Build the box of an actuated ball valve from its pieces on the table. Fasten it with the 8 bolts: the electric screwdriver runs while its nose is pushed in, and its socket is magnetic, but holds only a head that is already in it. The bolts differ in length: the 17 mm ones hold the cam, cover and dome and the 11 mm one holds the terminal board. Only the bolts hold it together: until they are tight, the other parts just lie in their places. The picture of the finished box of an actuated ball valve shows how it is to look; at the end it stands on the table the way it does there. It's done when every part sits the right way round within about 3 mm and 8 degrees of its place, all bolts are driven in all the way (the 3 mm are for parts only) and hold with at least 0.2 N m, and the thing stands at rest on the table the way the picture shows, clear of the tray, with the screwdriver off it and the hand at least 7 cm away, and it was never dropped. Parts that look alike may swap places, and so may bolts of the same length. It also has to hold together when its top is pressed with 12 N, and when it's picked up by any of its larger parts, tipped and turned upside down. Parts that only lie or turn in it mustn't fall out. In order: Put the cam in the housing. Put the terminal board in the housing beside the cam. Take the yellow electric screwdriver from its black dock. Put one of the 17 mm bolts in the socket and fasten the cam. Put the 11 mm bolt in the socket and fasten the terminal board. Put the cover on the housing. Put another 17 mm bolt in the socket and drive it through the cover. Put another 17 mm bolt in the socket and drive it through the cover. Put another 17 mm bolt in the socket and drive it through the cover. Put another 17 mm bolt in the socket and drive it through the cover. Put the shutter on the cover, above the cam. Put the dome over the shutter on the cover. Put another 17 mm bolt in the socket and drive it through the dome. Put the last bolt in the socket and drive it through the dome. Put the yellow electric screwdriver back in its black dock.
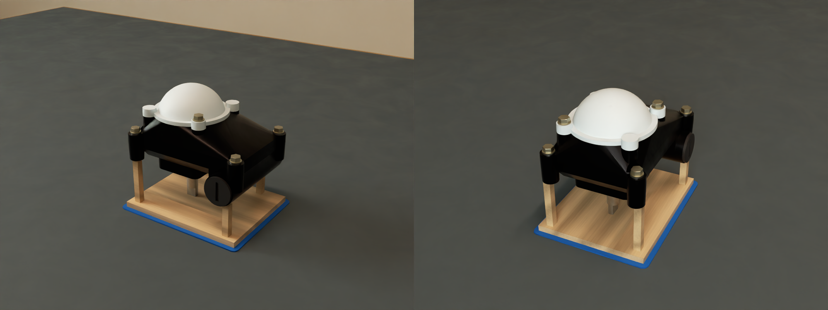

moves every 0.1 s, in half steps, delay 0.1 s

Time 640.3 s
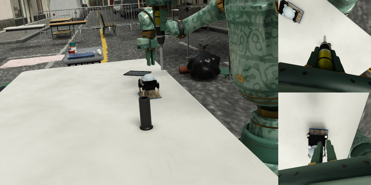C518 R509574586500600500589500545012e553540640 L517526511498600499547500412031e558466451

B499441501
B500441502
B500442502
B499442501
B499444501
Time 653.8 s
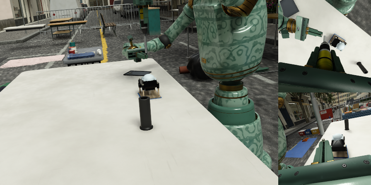C518 R504568607540505408408500460003e538564704 L505526604498600499546500411031e544466543

hold
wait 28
L501498503
L500498509499500502500
L500500513
L498500513
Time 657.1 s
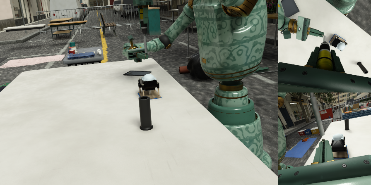C518 R504568606540505408408500460003e538564704 L505526605498600499546500411031e544466544

L497500510
L497500505
L498500504
L501502503
L502502501
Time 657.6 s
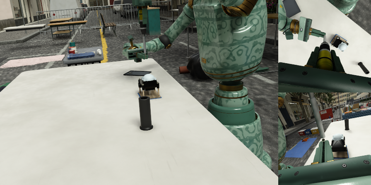C518 R504568606540505408408500460003e538564704 L504527607498600499546500411031e543466546

L503502499
L501502498
L501502498
hold
hold
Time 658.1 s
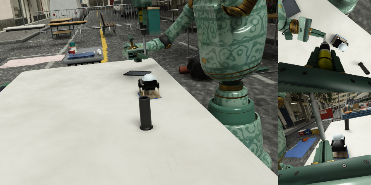C518 R504569606540505408408500460003e538564704 L504528607498600499546500411031e543467546

hold
L502500501
L501500503
L501500503
L501500503
L501500503
L501500503
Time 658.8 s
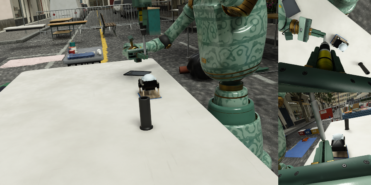C518 R504569606540505408408500460003e538564704 L504528607498600498546500411031e543467547

R501498498502500501500
R501498498505500503500 L502500501502502501500
R500498500509500505500 L503500499502508501500
R499498502509500505500 L501498498502522501500
R501498503507500504500 L500498500502540501500
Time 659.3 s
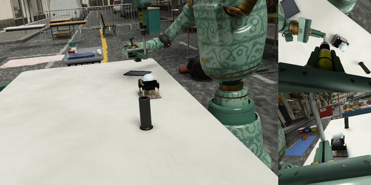C518 R504569606540510409408500460003e537563705 L504528607498600498543499410031e543467547

R502500501505500503500 L503500499500554500500
L503500499500564500500
L500498500500570500500
L500498500500572500500
L502498501500570500500
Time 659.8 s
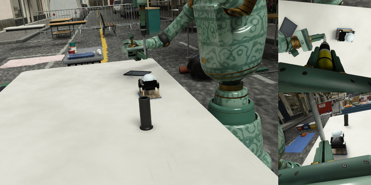C518 R504569607539515409408499460003e536561706 L504529607497600500492500400031e540474543

L502498501500572500500
L502498501500572500500
L502498501500570500500
L502498501500554500500
L501498503
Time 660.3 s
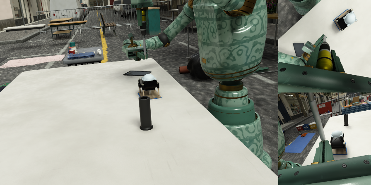C518 R504569607539514409408499460003e536561706 L504529607498600502430500428031e536482542

L501498503500490500500
L504498502501462503500
L503500499501446503500
L501500498502440501500
L500500500500442500500e507482504
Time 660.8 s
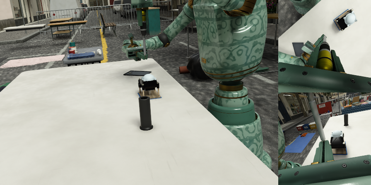C518 R504569607539514409408499460003e536561706 L504529607497600501441500419031e537480542

L500498500500448500500
L500498500502460501500
L502496501502480501500
hold
hold
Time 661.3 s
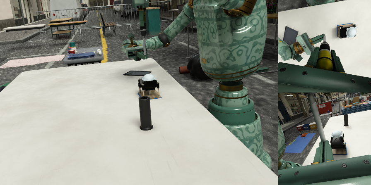C518 R504569607539514409408499460002e536562706 L504529607498600501478500402031e539476543

hold
hold
hold
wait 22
R503498499500500500514
R503498499500500500511
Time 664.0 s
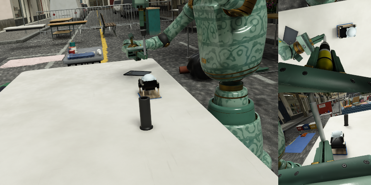C518 R504569607539514409408499460002e536562706 L504529607497600501478500402031e539476543

R500500500
R499500502 L502498496
R500498504
R498496508 L504496493
R495496513 L506496492
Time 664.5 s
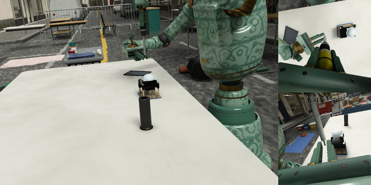C518 R504569607539514409408499460013e536562706 L504529607497600501478501402031e539476542

R493496519 L509496487500502500500
R492494525501500503500 L510496480498506499500
R491494527498498517500 L512496468498514499500
R491498527495494536500 L514496455500522500500
R491502531495490554500 L517500441500534500500
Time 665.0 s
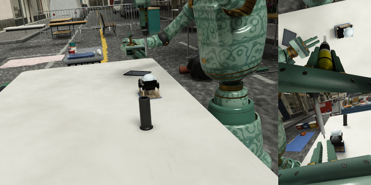C518 R501568613539516409409494460013e536560709 L506529602498600500473500404031e540476537

R487502538493484566500 L518504430500546500500
R487504543492480572500 L516510429500552500500
R486506545492478572500 L512512432498554499500
R489508544492474572500 L510518436498556499500
R491508540493472571500 L510522440500554500500
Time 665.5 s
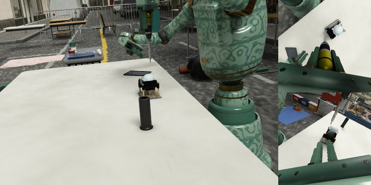C518 R497569623537533413436441450013e536558713 L509531584498600502435500424031e545484520

R492508537493470571500e505500503 L508528454500544500500
R492510537494466569500 L505532473500534500500
R492512538495462567500 L504530488498520499500
R491510540495460567500 L503522495
R491508540496458565500 L502516496e499520497
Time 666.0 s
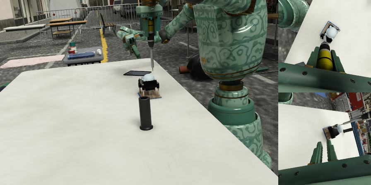C518 R495572634534552421503416446013e537557714 L511539573499600502412500452031e548495511

R492510538497456563503e501504498 L501510498
R489510539498452562500 L500506500
R488512541498450560497 L500504500
R488508541498448557500
R492510541499446555500 L503498499
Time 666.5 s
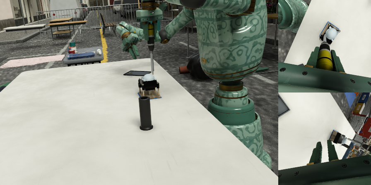C518 R491574645529568433570437467015e537557715 L511542573499600502412500453031e548499510

R492508541501444555500e504506497
R494510542502442553500
R493510539501440550500
R492512537502438548500
R493512535506436546500e501494507
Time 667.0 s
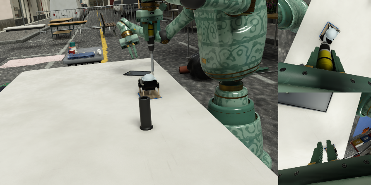C518 R489577657523582447597482515013e538558715 L511543573499600502412500453031e548499510

R494512538507434544500e501486516
R494512538506432541500e501484521
R492514537508432538500
R491514536509430536500e501492512
R491516536510428532500e503488517
